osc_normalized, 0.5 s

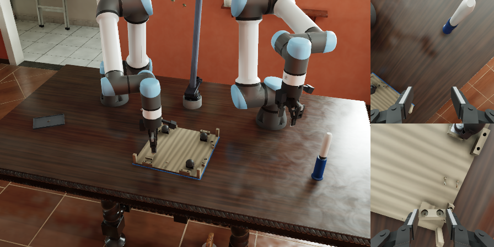R 498 -46 87, 0 2 -100, 96 28 1, 46. L 469 469 296, -1 0 -100, 77 64 -1, 63. Camera 1724 401 1075, -80 -20 -56, -25 97 1

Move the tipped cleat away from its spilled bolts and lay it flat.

[-0.112, -0.210, -0.003, 0.517, 0.110, -0.183, 0.19, 0.000, 0.000, 0.000, 0.000, 0.000, 0.000, -0.47]
